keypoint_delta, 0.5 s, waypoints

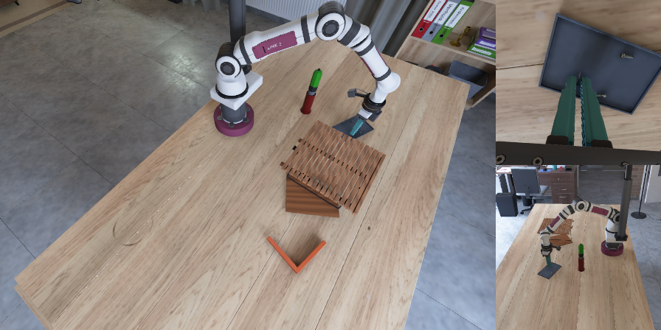R 440 702 566, 0 100 0, 73 0 68, 6. Camera 725, 0 87 50, 100 0 0

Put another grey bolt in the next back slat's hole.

R464499521501500513501500489
